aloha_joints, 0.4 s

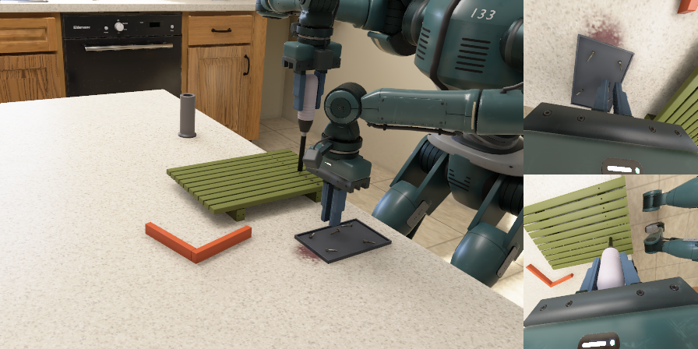R joints 94 30 -84 104 -84 97 -15, 425 -81 189, 0 0 -100, -100 0 0, 33. L joints 81 28 -92 86 -97 83 -117, 501 114 42, 0 0 -100, 7 -100 0, 10. Torso joints 318. Base. Camera 1110 766 490, -52 -76 -39, -84 54 7
[1.418, 0.491, -1.614, 1.502, -1.701, 1.447, -2.043, 0.09, 1.648, 0.515, -1.462, 1.814, -1.471, 1.690, -0.264, 0.30, 0.318, 0.000, 0.000, 0.000]

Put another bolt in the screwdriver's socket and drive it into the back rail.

[1.418, 0.490, -1.614, 1.500, -1.700, 1.447, -2.045, 0.09, 1.642, 0.516, -1.468, 1.817, -1.480, 1.684, -0.263, 0.00, 0.318, 0.000, 0.000, 0.000]
